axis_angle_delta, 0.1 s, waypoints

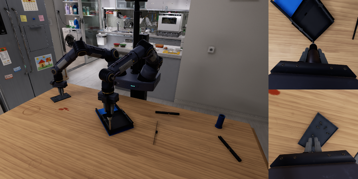R 402 -526 38, 0 0 -100, 28 -96 0, 8. L 638 95 183, 0 0 -100, 1 100 0, 32. Base. Camera 1301 503 723, -83 -32 -46, -37 93 3

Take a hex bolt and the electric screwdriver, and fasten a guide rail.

right position: 0.0 0.0 0.0; gripper: 0.9
left position: -0.1 0.1 -0.4; rotation: -0.67 0.74 -0.11 0.5; gripper: 0.0
base: 0.1 -0.1 0.0
